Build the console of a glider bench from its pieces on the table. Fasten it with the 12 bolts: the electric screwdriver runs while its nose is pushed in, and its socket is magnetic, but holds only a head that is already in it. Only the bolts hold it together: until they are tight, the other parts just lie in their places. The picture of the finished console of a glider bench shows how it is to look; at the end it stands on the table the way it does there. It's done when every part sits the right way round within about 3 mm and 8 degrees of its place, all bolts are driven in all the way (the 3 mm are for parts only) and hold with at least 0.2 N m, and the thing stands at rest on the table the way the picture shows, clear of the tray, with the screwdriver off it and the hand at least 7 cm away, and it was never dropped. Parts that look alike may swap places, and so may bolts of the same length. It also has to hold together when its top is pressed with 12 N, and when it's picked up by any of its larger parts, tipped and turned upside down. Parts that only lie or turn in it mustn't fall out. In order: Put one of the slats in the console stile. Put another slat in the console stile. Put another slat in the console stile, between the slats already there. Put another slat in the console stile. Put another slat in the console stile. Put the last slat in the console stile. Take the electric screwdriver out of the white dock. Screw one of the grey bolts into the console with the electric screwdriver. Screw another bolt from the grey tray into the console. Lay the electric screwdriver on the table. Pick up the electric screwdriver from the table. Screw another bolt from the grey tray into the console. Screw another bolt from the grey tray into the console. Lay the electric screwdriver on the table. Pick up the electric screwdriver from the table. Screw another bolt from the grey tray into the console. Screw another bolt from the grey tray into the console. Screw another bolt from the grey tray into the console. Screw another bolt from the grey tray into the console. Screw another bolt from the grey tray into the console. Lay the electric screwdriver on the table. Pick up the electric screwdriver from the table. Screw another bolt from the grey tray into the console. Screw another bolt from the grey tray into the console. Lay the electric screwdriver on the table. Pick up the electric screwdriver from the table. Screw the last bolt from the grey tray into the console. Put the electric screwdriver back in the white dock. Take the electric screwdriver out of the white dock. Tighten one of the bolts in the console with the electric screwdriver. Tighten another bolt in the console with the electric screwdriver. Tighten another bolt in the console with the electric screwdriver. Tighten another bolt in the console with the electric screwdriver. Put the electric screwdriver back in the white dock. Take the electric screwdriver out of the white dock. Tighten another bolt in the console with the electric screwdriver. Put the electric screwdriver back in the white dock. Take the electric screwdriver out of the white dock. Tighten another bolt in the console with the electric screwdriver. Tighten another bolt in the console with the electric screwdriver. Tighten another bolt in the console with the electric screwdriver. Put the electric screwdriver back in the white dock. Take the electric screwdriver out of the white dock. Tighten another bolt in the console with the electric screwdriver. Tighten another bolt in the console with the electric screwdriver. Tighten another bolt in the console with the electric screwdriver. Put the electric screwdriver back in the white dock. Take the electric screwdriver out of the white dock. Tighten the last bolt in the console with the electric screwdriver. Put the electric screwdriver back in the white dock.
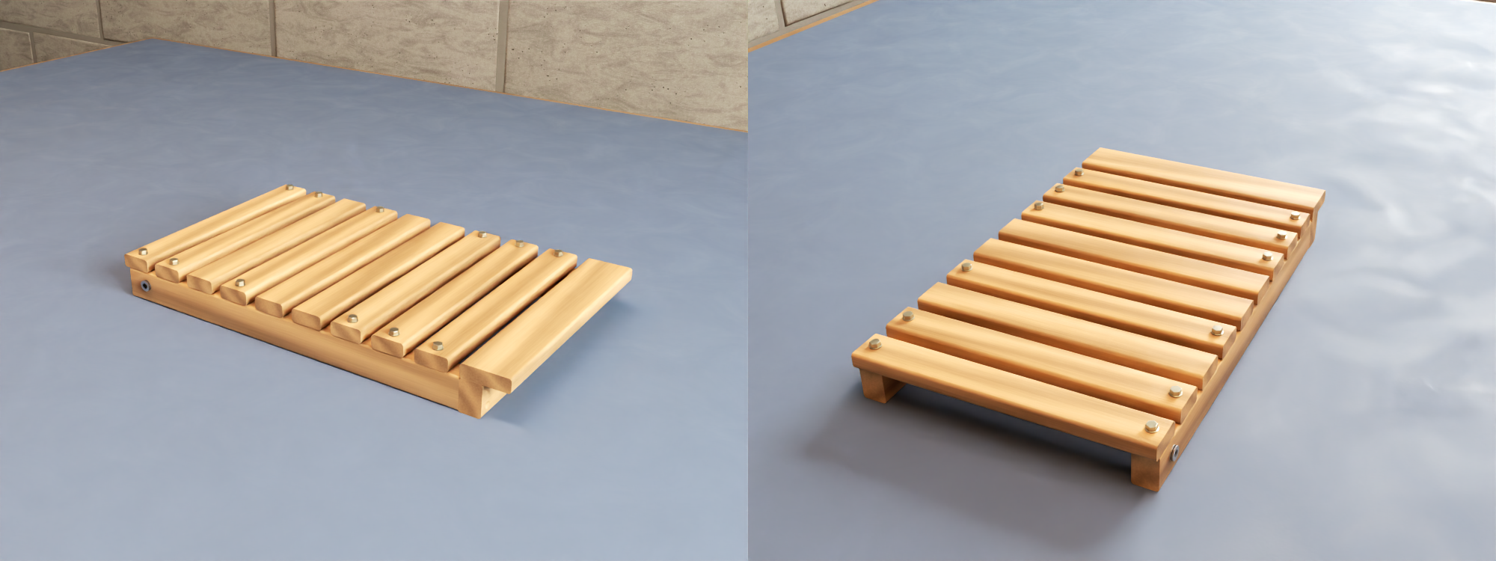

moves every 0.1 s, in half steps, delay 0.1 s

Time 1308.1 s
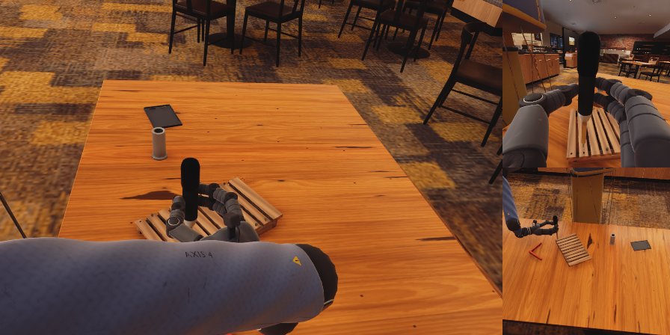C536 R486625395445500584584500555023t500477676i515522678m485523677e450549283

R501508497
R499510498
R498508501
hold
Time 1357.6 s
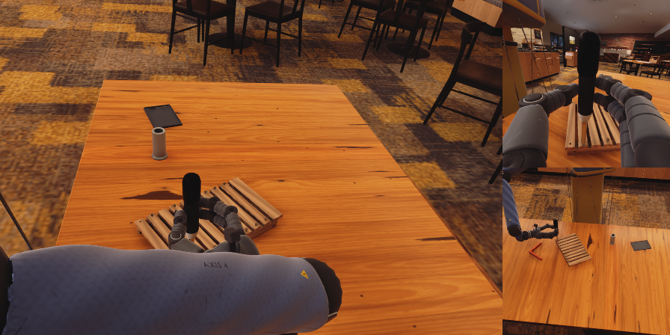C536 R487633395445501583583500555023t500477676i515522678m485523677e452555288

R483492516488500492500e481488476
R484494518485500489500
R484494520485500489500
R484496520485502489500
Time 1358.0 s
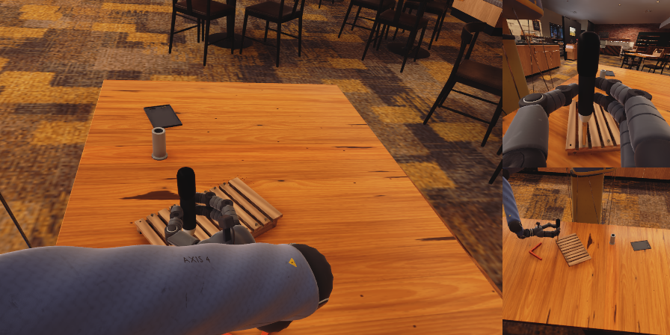C536 R484633398445512582583500556023t500477676i515522678m485523677e448552283

R486496519485502489500
R484498520485502489500
R484498520485502489500
R484498520485500489500
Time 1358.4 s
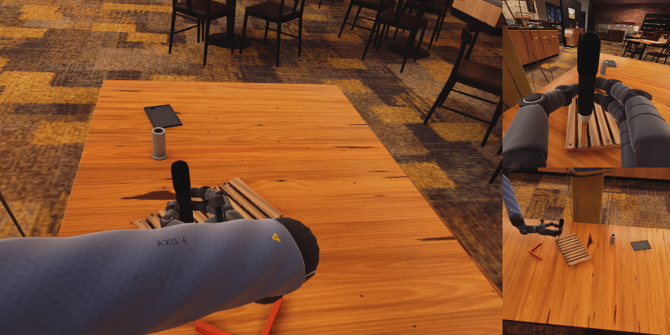C536 R482633402446525581583500555023t500477676i515522678m485523677e445550279

R484498520485500489500
R484498520485502489500
R484492518485502489500
R486484517487500490500
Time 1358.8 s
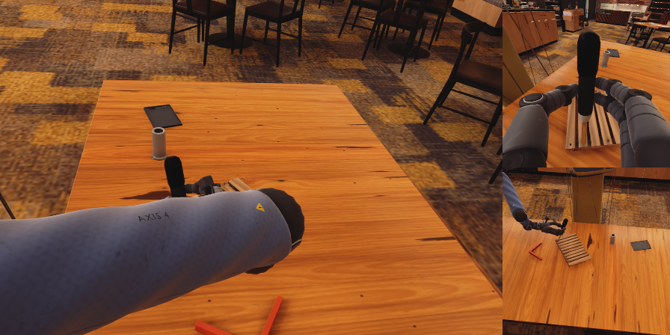C536 R479634407450540577584500555023t500477676i515522678m485523678e444545276

R489484511491500493500
R495490504
hold
hold
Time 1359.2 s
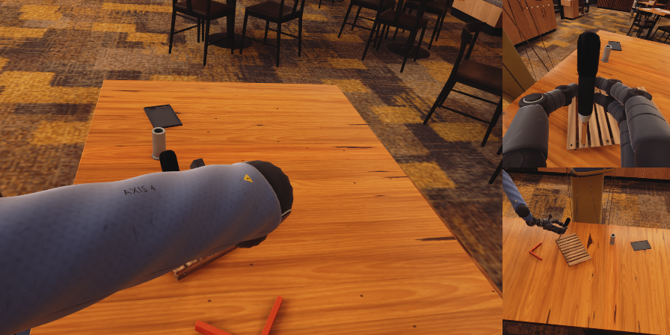C536 R477633408451546574584500555023t500477676i515522678m485523678e444543276

hold
hold
hold
hold
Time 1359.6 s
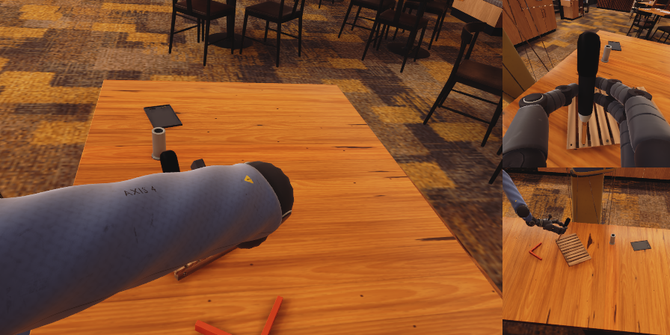C536 R477633408451546574584500555023t500477676i515522678m485523678e444543276

hold
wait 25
R497482503
R496464506501498497500
R496460521505492487500
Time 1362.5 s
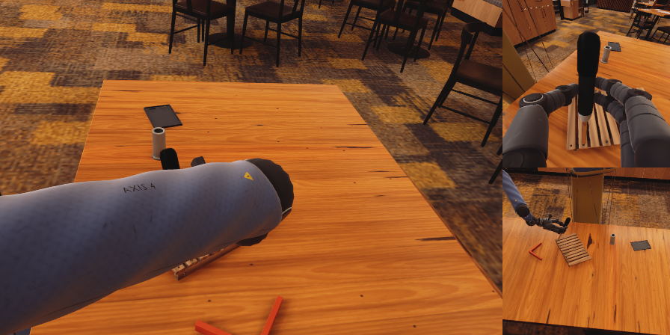C536 R478630409451546574583500555023t500477676i515522678m485523678e444543275

R496468543512486471500
R495480561515482463500
R493490566516480461500
R491496565518478460500
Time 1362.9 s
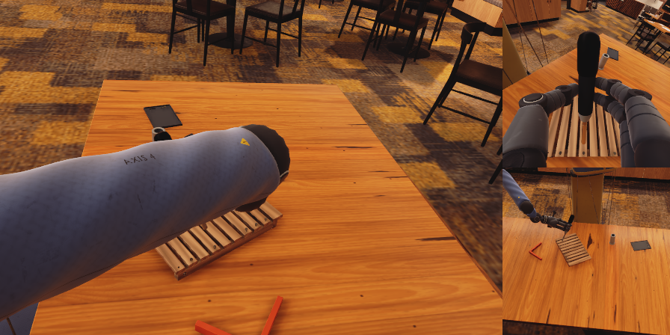C536 R477626421454551573572473564023t500477676i515522678m485523677e447545278

R492500562518478460500
R492504564515478459500
R494508563515478459500
R499510564515476459500
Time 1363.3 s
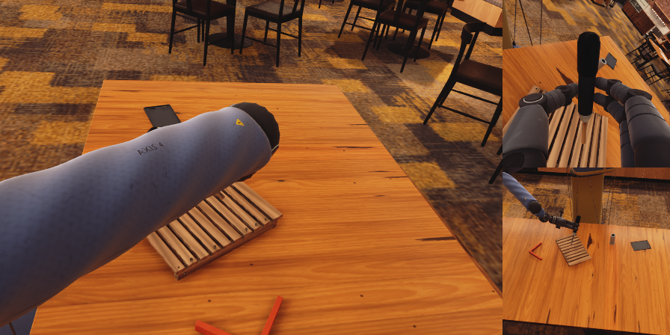C536 R476627435458556572547446570023t500477676i515522678m485523677e450554285

R499514564513476460500
R497516564513476460500
R492518564513474460500
R492516564512474458500
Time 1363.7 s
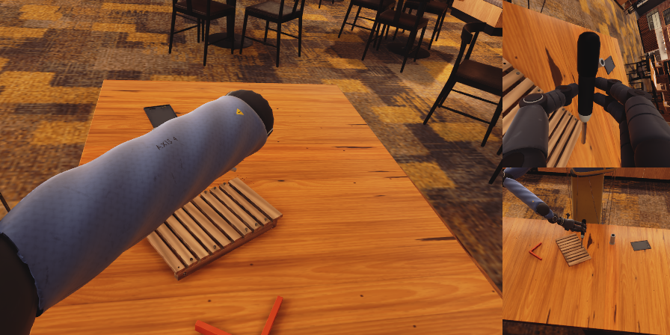C536 R476632447461560570518430569023t500477676i515522678m485523677e454561293

R493516566512474458500
R494516568512472458500
R499516570512472458500
R501514569511472459500
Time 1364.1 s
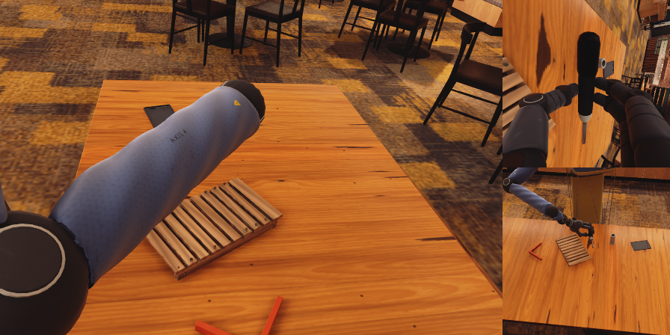C536 R476636462466564569480424562023t500477676i515522678m485523677e458569304

R502510566509470459500
R500504565509470459500
R497498564509470459500
R496490562510470461500
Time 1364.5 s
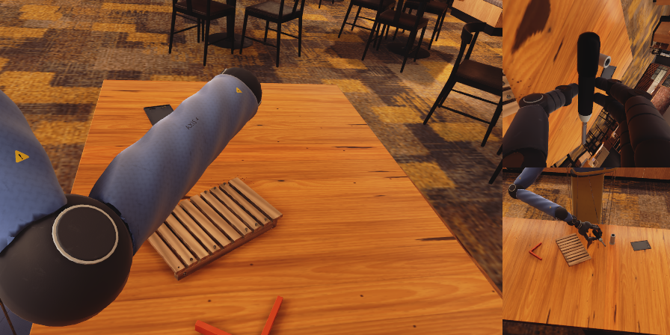C536 R476640477471569566445431547023t500477676i515522678m485523677e464575317

R494484563508470462500
R497482564508470462500
R502480566508470462500
R503482568505468461500
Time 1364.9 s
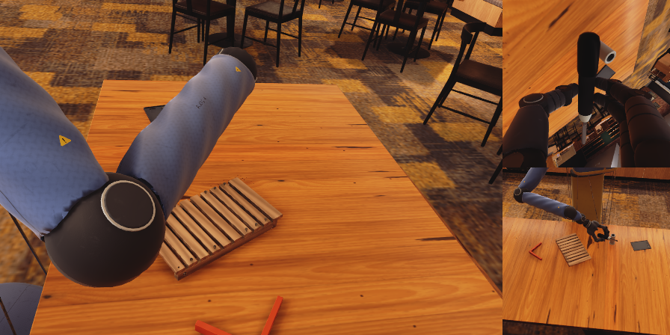C536 R477637493477573565416452524023t500477676i515522678m485523677e471578333

R504484570504464459500
R503488575505462456500e533492573
R502492575505460455500
R499494579505458455500
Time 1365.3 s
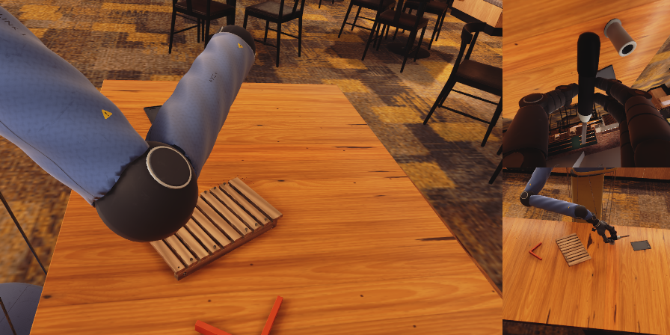C536 R478635509483577561402482495023t500477676i515522678m485523677e478577350

R498494583505458455500
R498494588504456453500
R501498589500452450500
R502504592500450448500
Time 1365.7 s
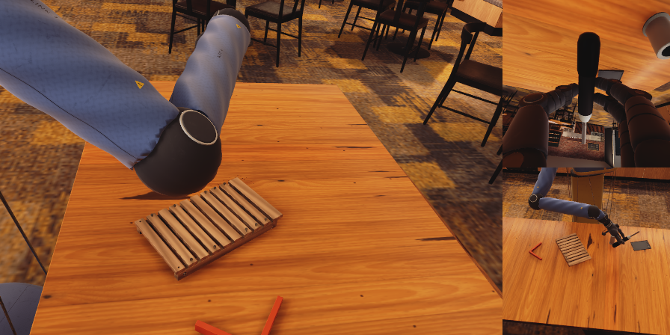C536 R479636528490581558410517461023t500477676i515522678m485523678e484574370

R501512595500448448500
R500516598498446449500
R498514598496446450500
R499510600494446450500
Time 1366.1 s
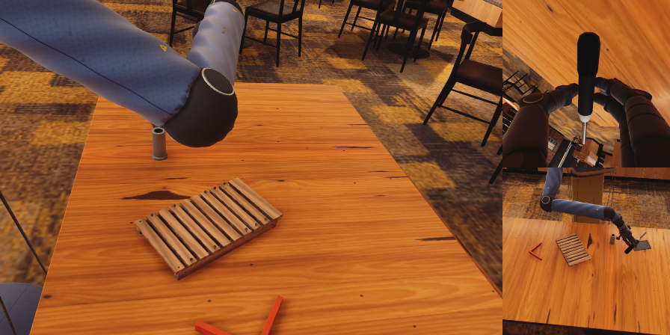C536 R480639547497583555440543432023t500477676i515522678m485523678e487571388

R500508602494446450500
R498508603492444451500
R495508600490444452500
R492512599489444453500
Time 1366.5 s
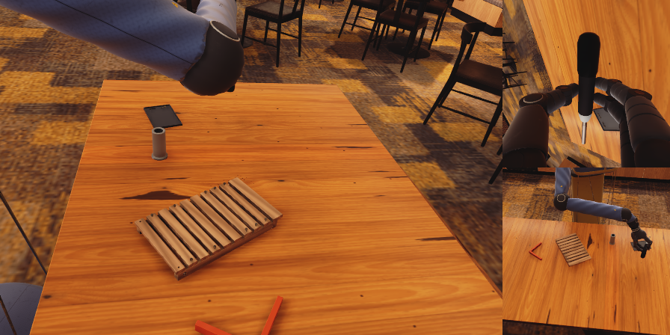C536 R480643570506586551492551414023t500477676i515522678m485523678e488562414

R487522597488444455500
R486532589489450459500
R487542573490458465500
R488542544492470477500
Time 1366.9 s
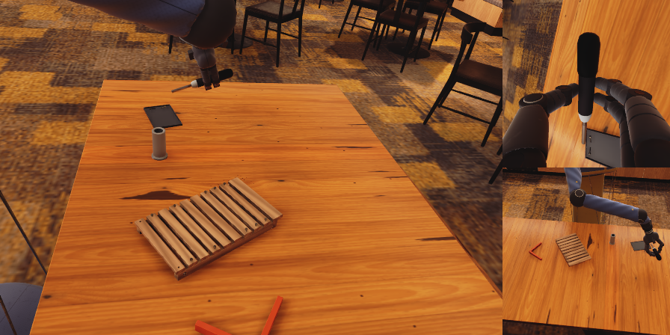C536 R479651592514587546546536418023t500477676i515522678m485523678e481550446

R487534514498486490500
R490520498
R494506496
hold
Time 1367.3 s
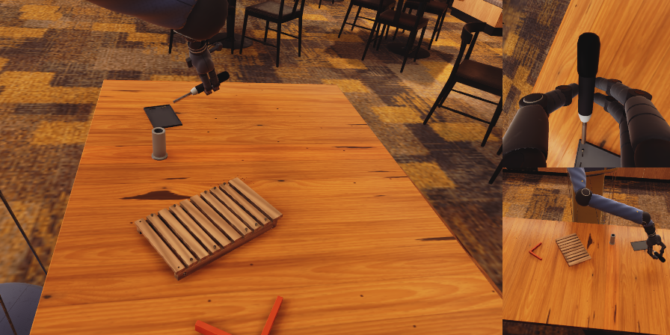C536 R477656594515587546552533421023t500477676i515522678m485523678e479551449

hold
R498498501499500498500
hold
hold
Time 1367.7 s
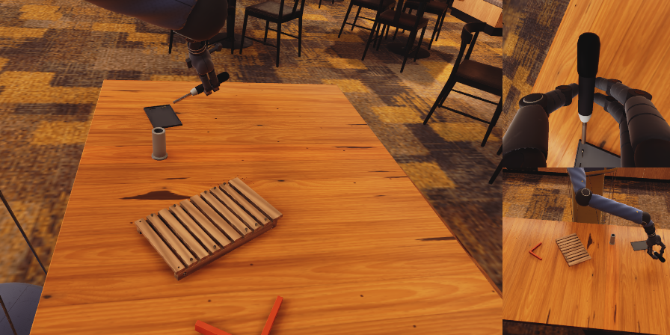C536 R477657594516587546553532421023t500477676i515522678m485523678e479551449

hold
hold
hold
R496496500
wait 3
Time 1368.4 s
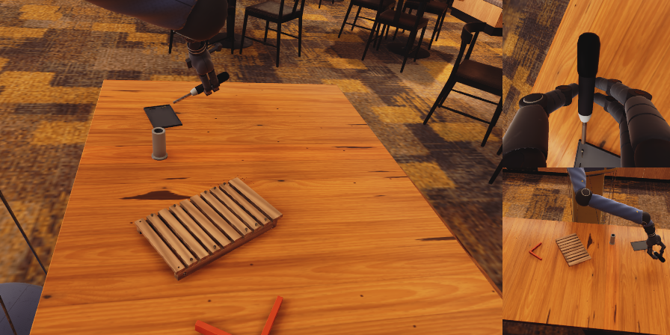C536 R477657594516587546552532421023t500477676i515522678m485523678e479552449

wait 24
R493496505500496500500
R486496517498484501500
R479496526498474501500
R470496532498470501500
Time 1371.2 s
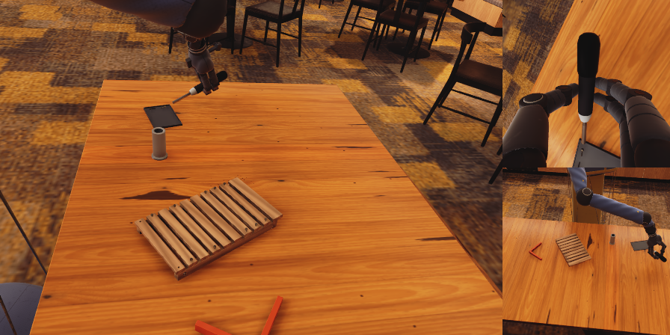C536 R474657597510588547561532427023t500477676i515522678m485523678e478550452

R468494531500468500500
R464492528502466499500
R467496514502474499500
R472504497500488500500
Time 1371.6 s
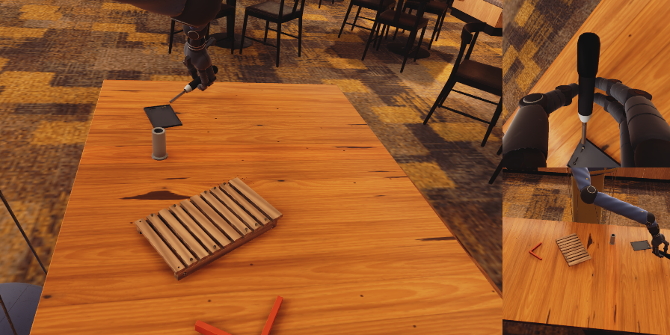C536 R467657603500588548576532443023t500477676i515522678m485523678e476547457

R482506488
hold
hold
hold
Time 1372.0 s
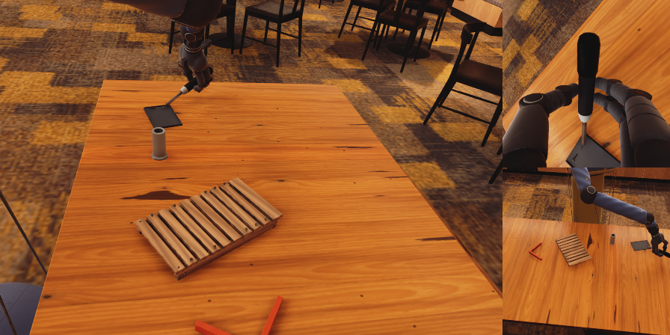C536 R465658601499588548576532444023t500477676i515522678m485523678e476548457

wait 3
R493498494
R489500489
R485500485
R482498484
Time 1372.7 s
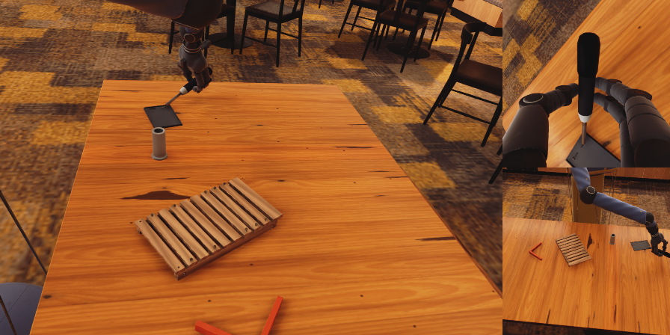C536 R464659600499588548576532444023t500477676i515522678m485523678e477549455

R480496484
R482496484
R482496484
R482496484
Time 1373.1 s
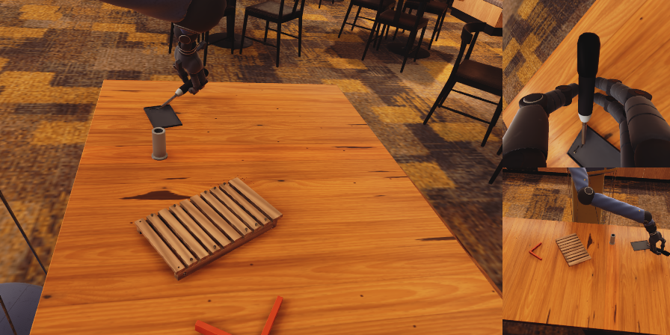C536 R460659596499588548576532444023t500477676i515522678m485523678e479549452

R485496485500502500500
R490496482500504500500
R497496482500510500500
R506496482500516500500
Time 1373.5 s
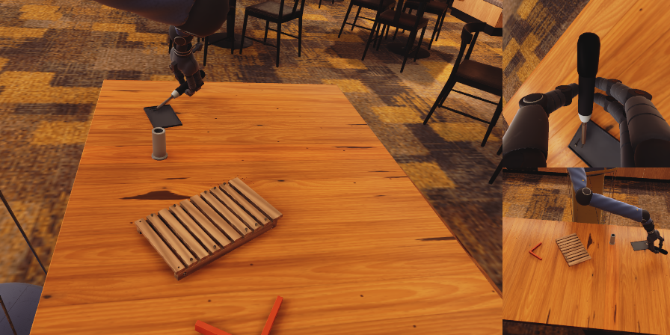C536 R458659592500588548575532442023t500477676i515522678m485523678e480550448

R507498482500520500500
R507496482500520500500
R505496481500520500500
R505496481500520500500
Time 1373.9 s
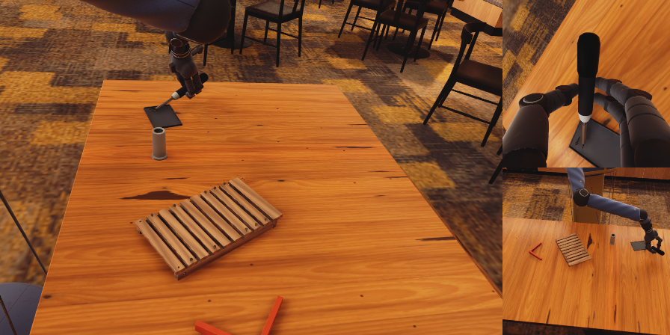C536 R460659588507587548565532432023t500477676i515522678m485523678e481552445

R504496479500520500500
R504496479500520500500
R498496481500516500500
R490496487499510498500
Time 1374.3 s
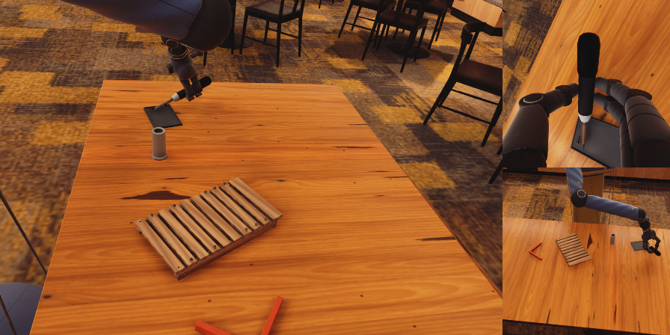C536 R462659584514587547554533423023t500477676i515522678m485523678e482555441

R501494497499506498500
R515490509
R525486513
R524486511
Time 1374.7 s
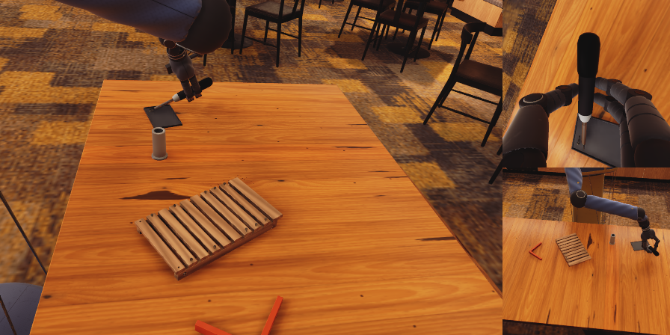C536 R464658584516587546551532420023t500477676i515522678m485523678e482554442

R514488507
hold
hold
Rt500521492
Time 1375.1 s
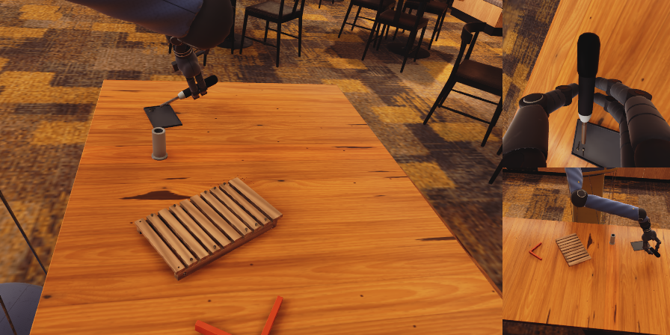C536 R467657585516587546551532421023t500477676i515522678m485523678e482553442

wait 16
Rt500522491
hold
hold
hold
hold
hold
hold
hold
hold
hold
R493498499
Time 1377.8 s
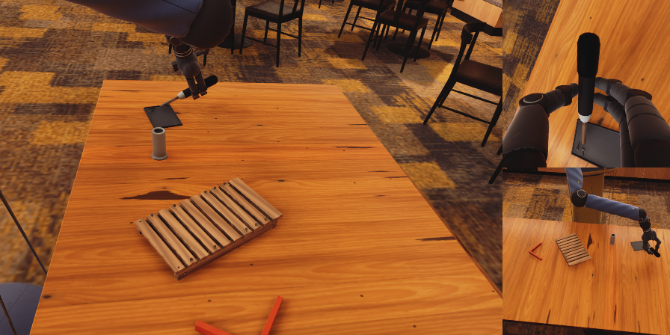C536 R467657585516587546551532420023t500477676i515522678m485523678e482553442

R484502494
R478504490
R479504492
R484502494
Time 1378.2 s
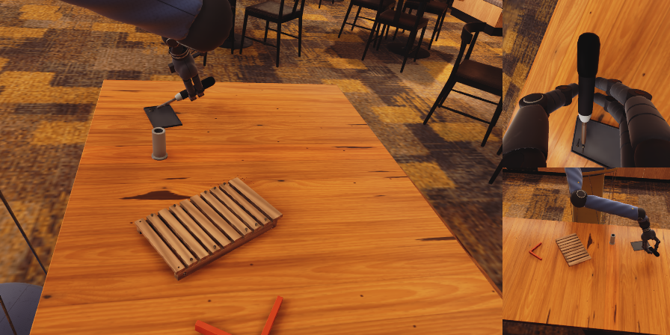C536 R464658583516587546551532421023t500477676i515522678m485523678e482554442

R492500497
hold
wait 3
R496496500
R493496499
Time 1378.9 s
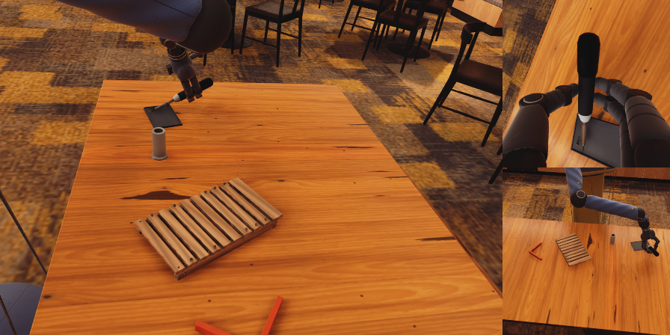C536 R463659583516587546551532420023t500477676i515522678m485523678e482555441

R488496497
R487496495e497512497
R488498497
R490500498
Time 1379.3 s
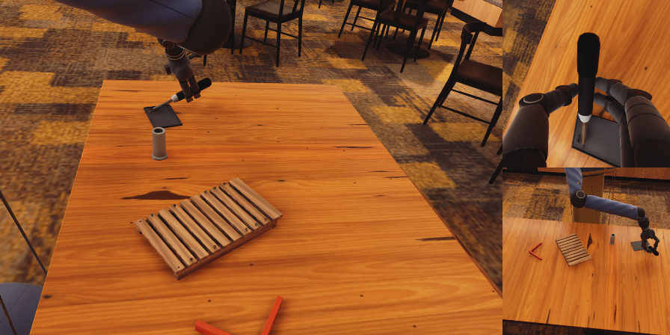C536 R461659582516587546551532420023t500477676i515522678m485523678e481556441

R493502499
R495500498
R495496498
hold
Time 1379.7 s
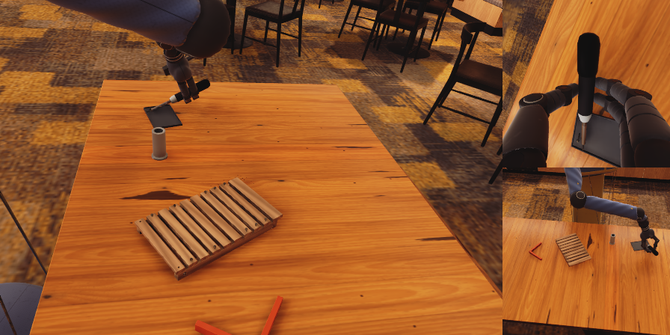C536 R460660582516587546551532420023t500477676i515522678m485523677e481557441

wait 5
R496498500
hold
hold
hold
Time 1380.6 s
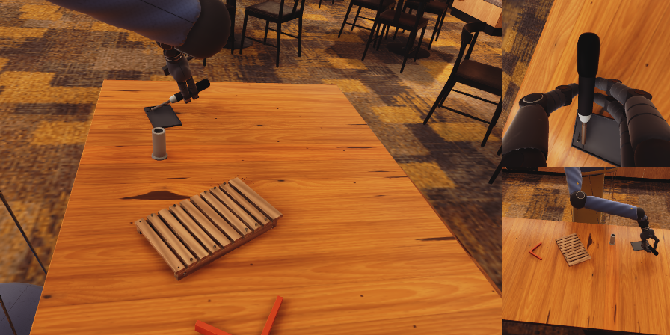C536 R460660582516587546551532420023t500477676i515522678m485523677e481557441

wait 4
R496496500
R501494502
R507492506
R519490509505498502500
R526490511510496504500
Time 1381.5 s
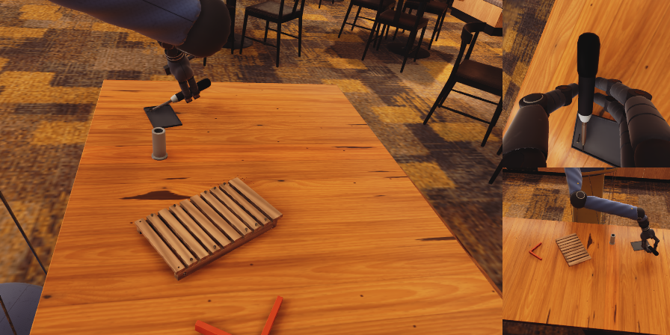C536 R462659583515587547552534421023t500477676i515522678m485523678e482556440

R525490507513494505500
R517490504513494505500
R507492501
hold
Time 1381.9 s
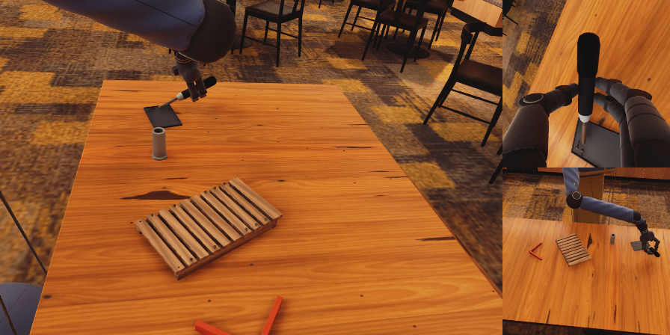C536 R467658584511584554553541426023t500477676i515522678m485523678e484557435

R496496502503500501500
R496496502
hold
hold
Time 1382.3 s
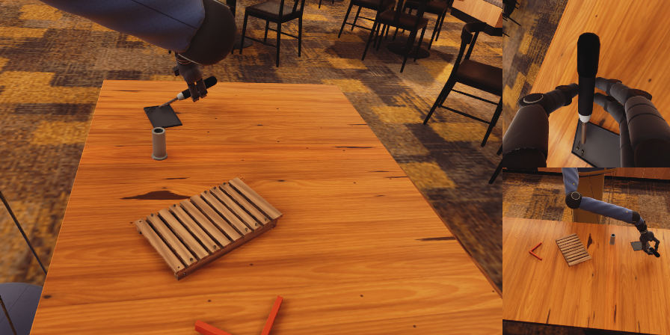C536 R466658584510583555553542426023t500477676i515522678m485523678e484557434

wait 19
R493494499
R482494494498498501500
R475496493498496501500
R475502493
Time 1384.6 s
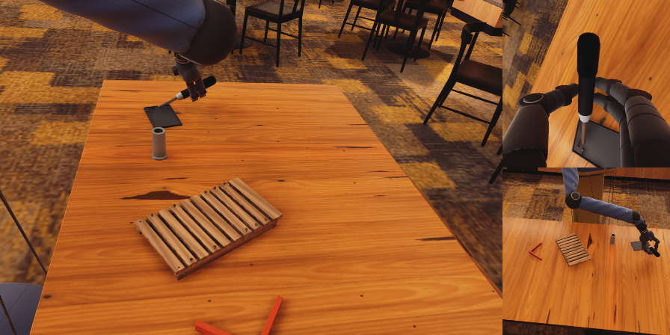C536 R464658583509583554553542427023t500477676i515522678m485523678e484557433

R482506493
hold
hold
hold
